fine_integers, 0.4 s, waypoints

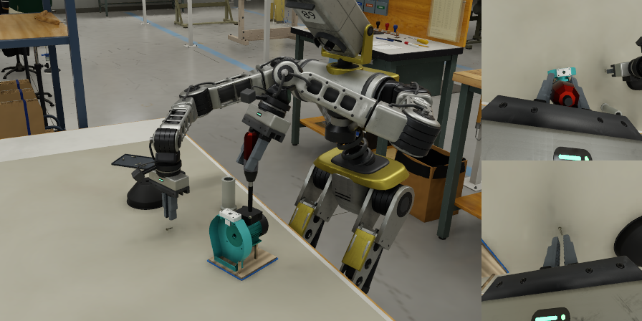R 551 -150 45, 0 0 -100, 6 -100 0, 9. L 525 117 270, 46 -12 -88, -27 -96 -1, 30. Base. Camera 1278 920 724, -62 -68 -38, -74 67 1
55115,-15046,4478,31358,954,0,910,52537,11717,27032,29599,-4029,7569,3011,0,0,0

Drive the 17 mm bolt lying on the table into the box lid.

55043,-15042,3978,31365,983,2,955,52502,11718,27118,29603,-4025,7575,14,-16,1,0
